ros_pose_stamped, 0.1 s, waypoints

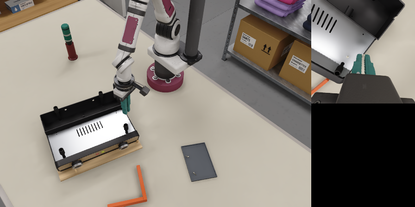R 298 99 104, 1 -3 -100, -97 -26 0, 6. Camera 692 695 970, -44 -48 -76, -75 66 1
pose: {position: {x: 0.2984, y: 0.0988, z: 0.1044}, orientation: {x: 0.793, y: -0.609, z: 0.012, w: 0.007}}
gripper: {position: 0.0058}

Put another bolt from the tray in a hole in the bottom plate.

pose: {position: {x: 0.3079, y: 0.0808, z: 0.1105}, orientation: {x: 0.709, y: -0.703, z: 0.035, w: 0.032}}
gripper: {position: 0.0000}
